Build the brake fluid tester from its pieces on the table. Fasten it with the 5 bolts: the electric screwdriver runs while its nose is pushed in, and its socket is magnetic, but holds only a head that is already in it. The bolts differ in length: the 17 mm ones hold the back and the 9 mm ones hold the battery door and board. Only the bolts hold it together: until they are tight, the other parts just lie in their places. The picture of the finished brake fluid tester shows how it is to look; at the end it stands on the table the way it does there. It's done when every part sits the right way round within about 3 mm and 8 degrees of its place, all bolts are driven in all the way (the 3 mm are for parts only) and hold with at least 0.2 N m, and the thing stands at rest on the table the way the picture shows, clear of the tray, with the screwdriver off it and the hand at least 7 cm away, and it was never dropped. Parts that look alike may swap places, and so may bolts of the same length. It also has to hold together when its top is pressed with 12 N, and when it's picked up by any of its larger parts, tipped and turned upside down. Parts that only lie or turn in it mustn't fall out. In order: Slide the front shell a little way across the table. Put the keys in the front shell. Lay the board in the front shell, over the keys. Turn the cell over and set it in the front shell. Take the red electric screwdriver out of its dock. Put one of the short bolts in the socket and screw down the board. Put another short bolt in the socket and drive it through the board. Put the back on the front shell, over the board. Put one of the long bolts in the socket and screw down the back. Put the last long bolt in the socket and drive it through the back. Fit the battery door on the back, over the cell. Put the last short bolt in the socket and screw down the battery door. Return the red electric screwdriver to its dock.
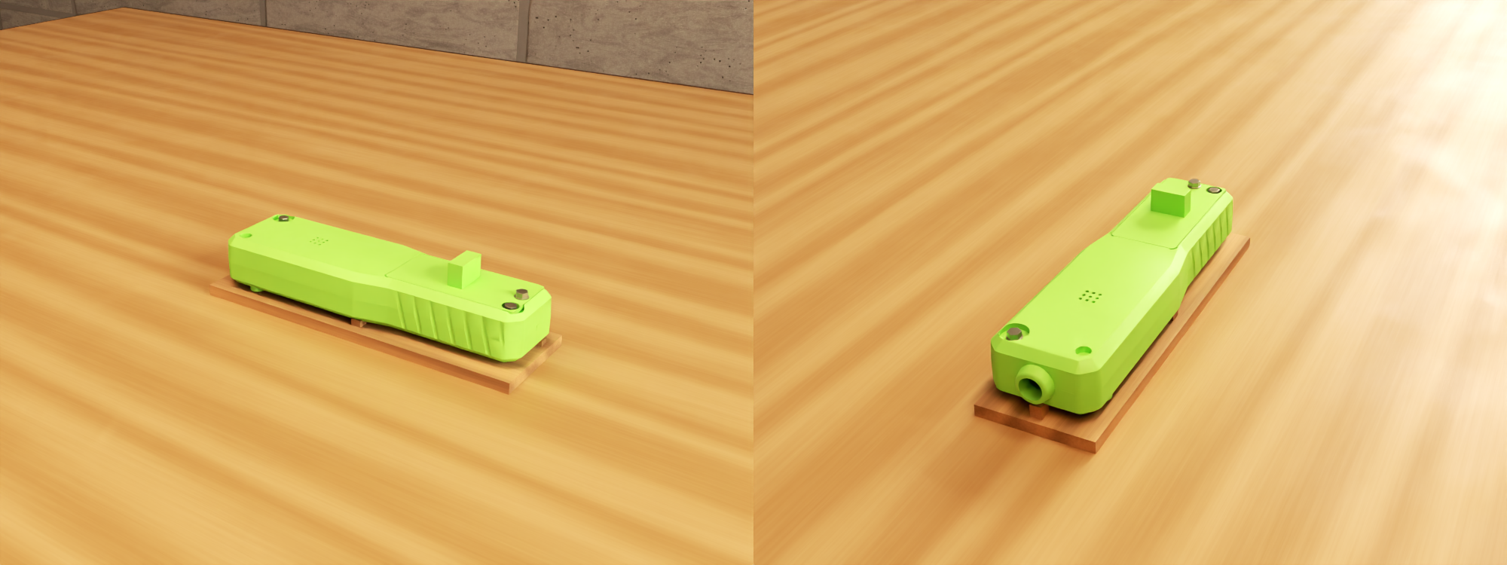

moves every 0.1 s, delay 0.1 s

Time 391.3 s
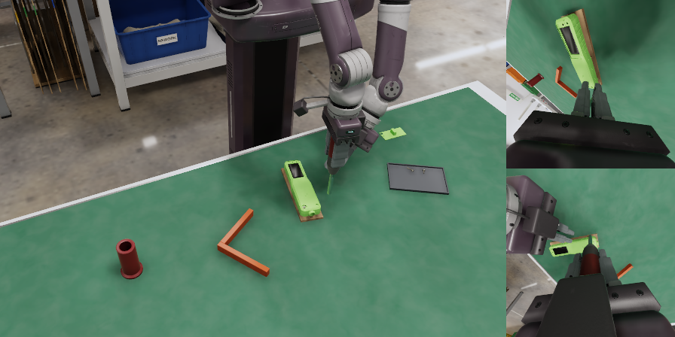C544 R548688454499600501521501402032e522585500 L550710469449578463586542470010e579605525

L511500506491525492500
L512500507491525492500
L513501508492526492500
L515502508492526492500
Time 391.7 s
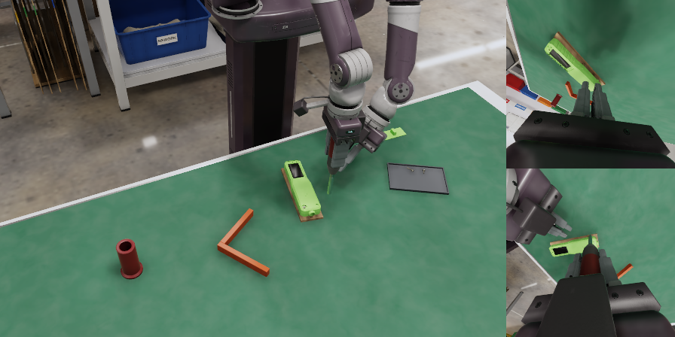C544 R548688454499600501521501402032e522585500 L554710471446579472571526435010e583606524

L517503509492525493500
L518503510492525493500
L519503511493526492500
L520503511494526492500
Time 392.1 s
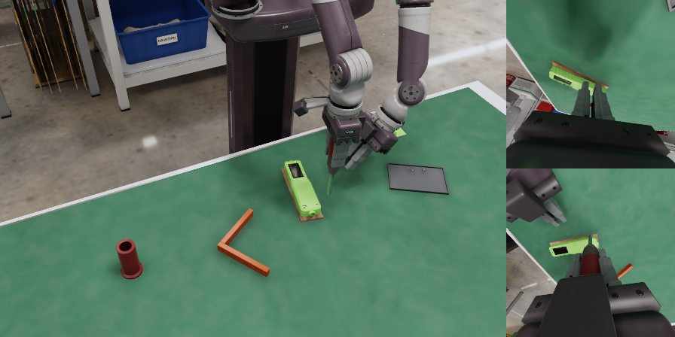C544 R548688454499600501521501402032e522585500 L561712474446582483544510411010e587607524

L522504512494526493500e510502496
L524504513494526493500
L527504513495526492500
L530504513496526492500
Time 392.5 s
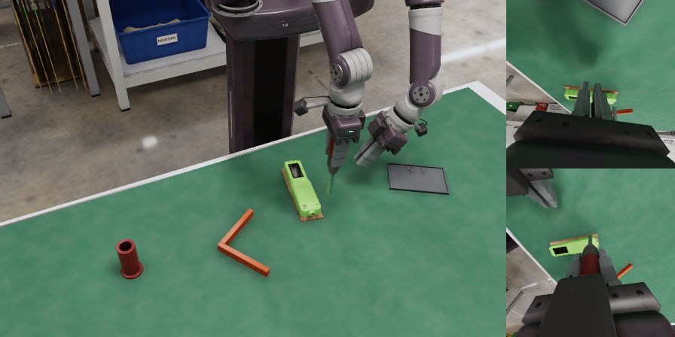C544 R548687454499600501521501402032e523584500 L571713479451587495507498400010e591608523

L532503513496527493500
L534503515496528493500
L536503515497528492500
L537501515499528492500
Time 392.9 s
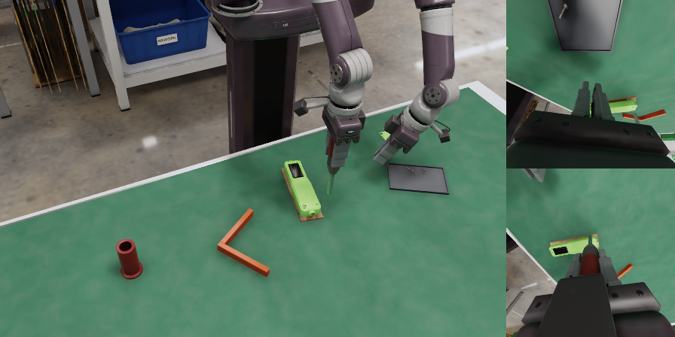C544 R548688454499600501521501402032e523584500 L584715484460592507467493406010e596609523

L535501514500527493500
L533502513500524493500
L527504512500519494500
L520504508500514496500
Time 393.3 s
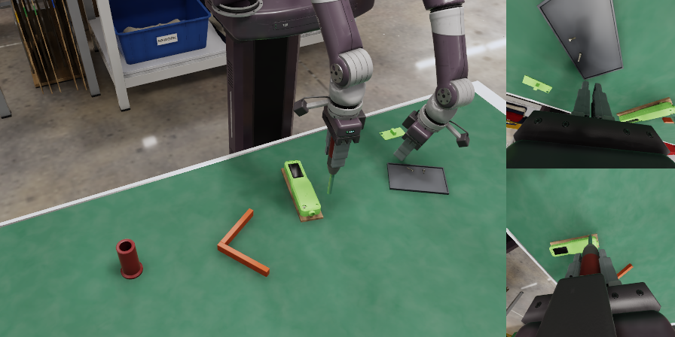C544 R548688454499600501521501402032e523584500 L599716489475595519433497426010e600610523

L512504505500508497500
L506503503500504498500
L502502502
hold
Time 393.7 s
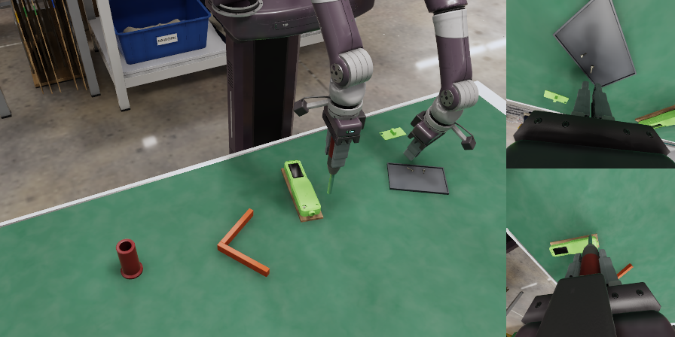C544 R548688454499600501521501402032e523584500 L606718491482596522423500436010e601612524

hold
hold
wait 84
L500501501
L500505501500501500500
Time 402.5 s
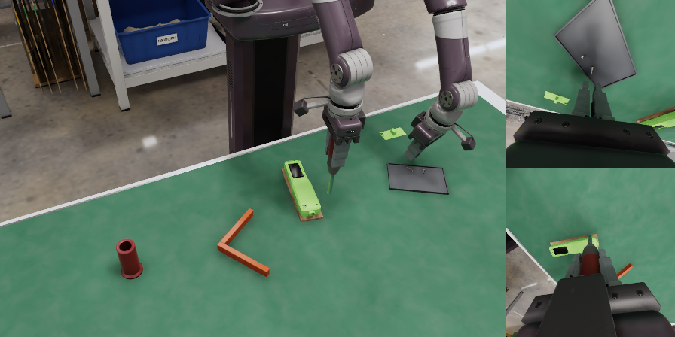C544 R548688454499600501521501402032e523584500 L606719491482596522423500436010e601612524

L500510501
L500515501500502500500
L501517502
L500515502
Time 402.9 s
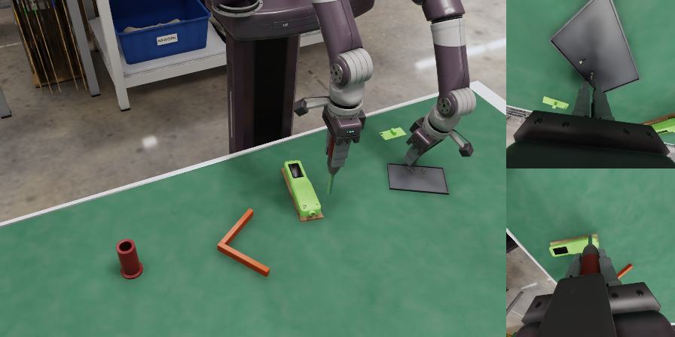C544 R548688454499600500521501402032e523584500 L606724491482596523422500438010e601616523

L500511501
L500508500
L500505501
hold
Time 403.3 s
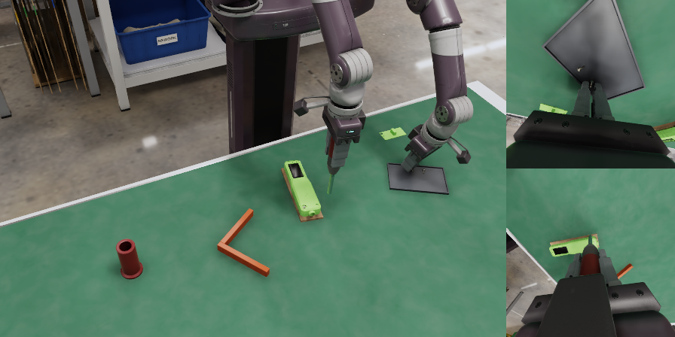C544 R548688454499600501521501402032e523584500 L606729491482596523422500438010e601622523

L500500501
hold
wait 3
L500500501499501500497
hold
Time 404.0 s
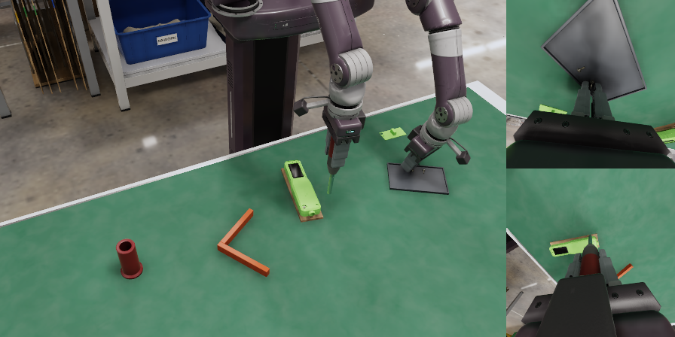C544 R548688454499600501521501402032e523584500 L606729491482596523422500438010e601623523

L500500501500500500500
L500499501500500500497
hold
hold
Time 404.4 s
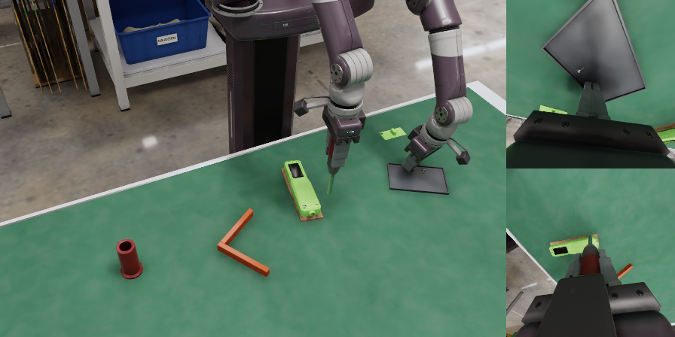C544 R548688454499600501521501402032e523584500 L606729491483596522421500438002e601622523

hold
hold
L499499501500499500509
hold
L500499501500500500500
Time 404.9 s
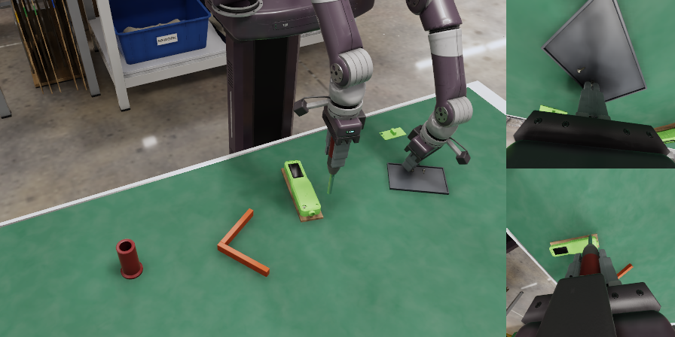C544 R548688454499600501521501402032e523584500 L606729492482596522422500438002e601622523

L500499501500501500504
L500498501
L500496500
L500490500
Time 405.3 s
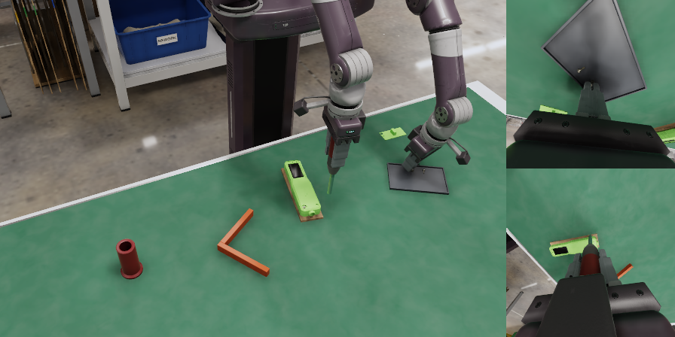C544 R548688454499600501521501402032e523584500 L606729491483596522421500438002e601622523

L500483500
L499476501
L499473501
L499477502
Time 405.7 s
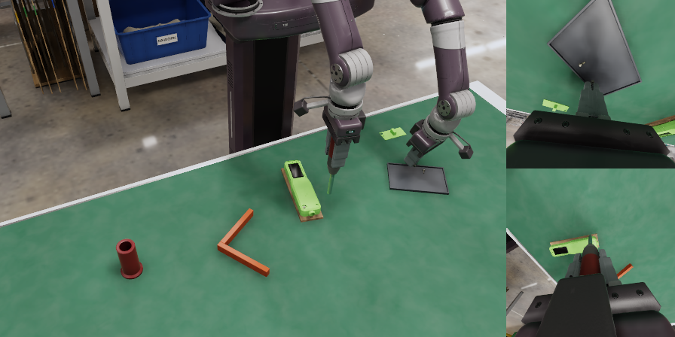C544 R548688454499600501521501402032e523584500 L606723491483596522421500438002e601616523

L499484502e501486498
Re501501499 L499490501
hold
hold
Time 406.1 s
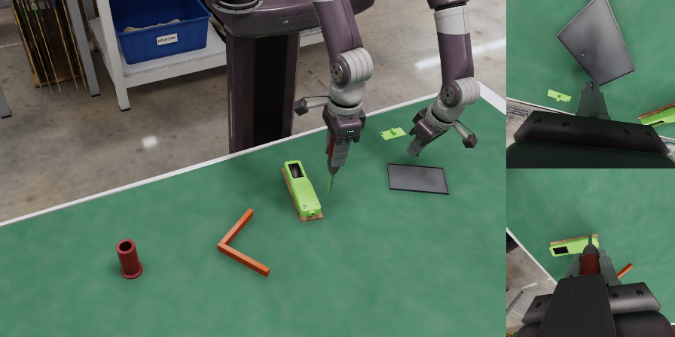C544 R548687454499600500521501402032e523583499 L606716491483596522421500438002e601609523

hold
hold
hold
hold
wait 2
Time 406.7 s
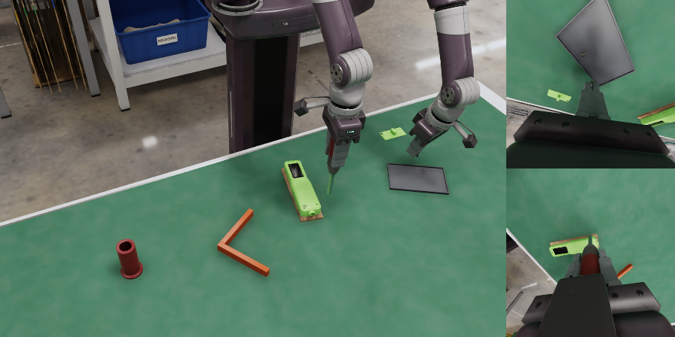C544 R548688454499600501521501402032e523584500 L606716491483596522421500438002e601609523

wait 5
R499498502 L499499501500499500490
R497498504502502499500 L498499501500496500500
R494497508504506498500 L495499501500493500500
R490497513506510497500 L490498501501488500500
R486497518509513495500 L486498500502483500500
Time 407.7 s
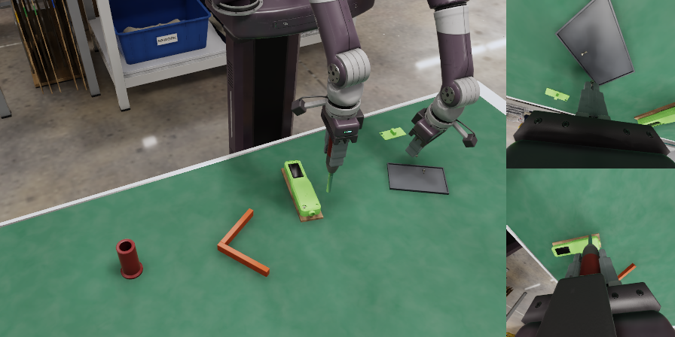C544 R547687455500600503517503402032e522583500 L605716491481596522425500434002e601609523

R484495523512517493500 L483498500503478500500
R483493525514521492500 L480498499504474500500
R483490526514523491500 L479498498504471500500
R485488526514524491500 L480499498504471501500
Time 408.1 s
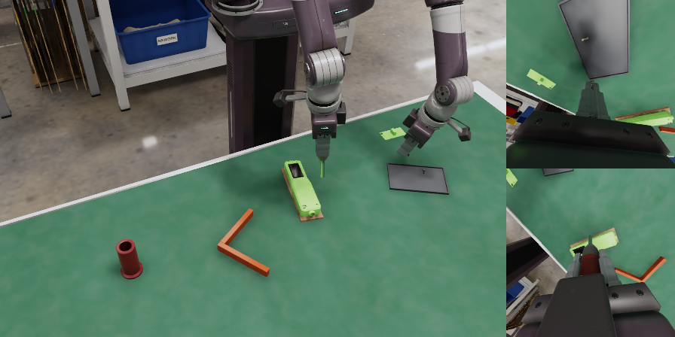C544 R541686464512598517494518402032e515580500 L598715491475595519448504415002e599608523

R488487524514525490500 L481498499505471501500
R491487522513524490500 L481498499506471501500
R493488518511522492500 L481497498506471501500
R496490515509519493500 L481497498507471501500
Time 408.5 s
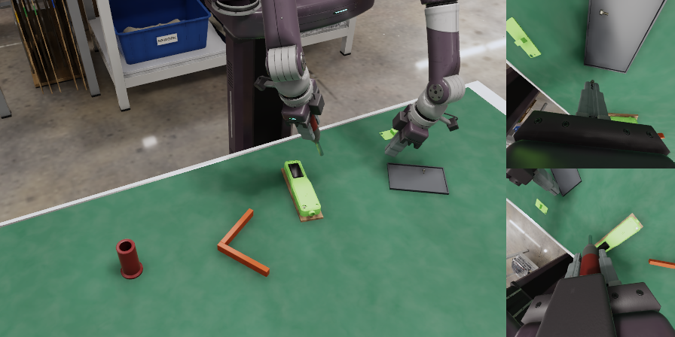C544 R536681473534590527465539415032e505576501 L590715490468594514489511401002e597606523

R499494512506515495500 L482497498507471502500
R501499510504510496500 L483497498508472502500
R503503506502505498500 L484497499508472502500
R504505505501502499500 L484497499508472502500
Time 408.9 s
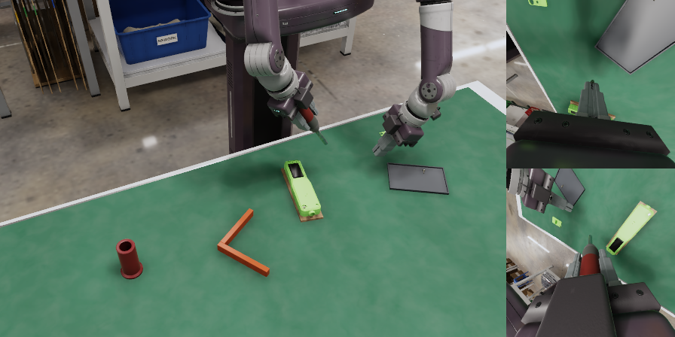C544 R535679478547584526451549428032e501575503 L582714488461592509530522407002e595605523

R503503503 L485497499508473502500
R502501502 L486497499509474503500
L486497499509474503500
L486498500509473503500
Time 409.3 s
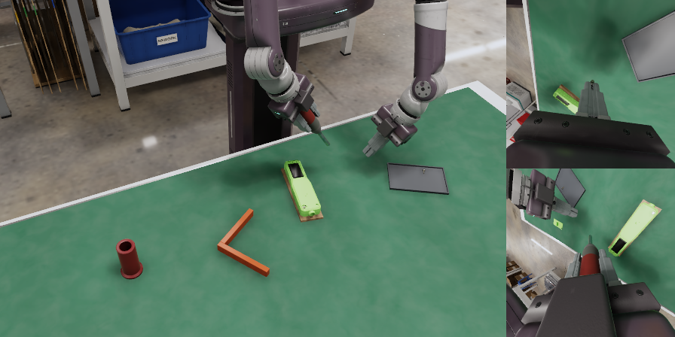C544 R536681479548584526450551430032e501576503 L576713487456590504563533430002e593603523

L487498501510473502500
L487498501510474503500
L488497500510474503500
L489496500510474503500
